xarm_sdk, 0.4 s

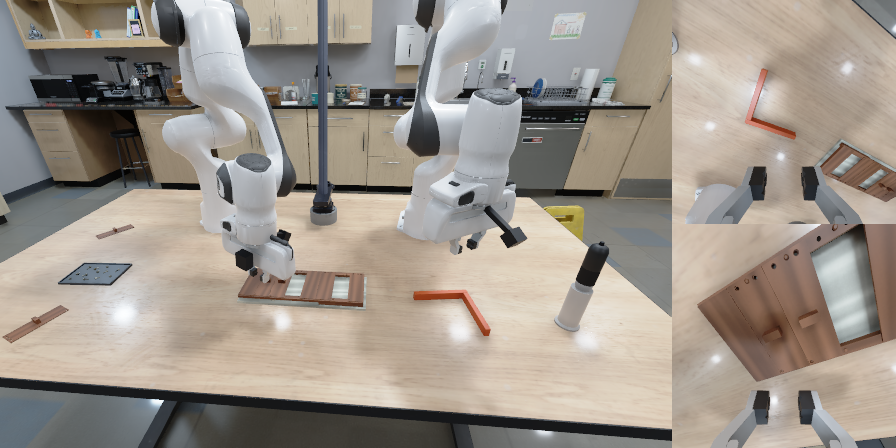R 449 -102 76, -1 -10 -100, 46 89 -9, 24. L 490 350 200, 0 -1 -100, 50 -87 0, 30. Camera 1050 144 532, -88 -8 -46, -9 100 -1
right.set_servo_cartesian([449.5, -101.8, 76.1, -175.0, 2.2, 152.9])
right.set_gripper_position(257)
left.set_servo_cartesian([489.6, 350.2, 200.0, 179.7, 0.1, 30.0])
left.set_gripper_position(314)

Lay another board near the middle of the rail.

right.set_servo_cartesian([473.5, -199.9, 79.1, -176.5, 2.9, 136.1])
left.set_servo_cartesian([489.6, 350.2, 200.1, 179.8, 0.1, 30.0])
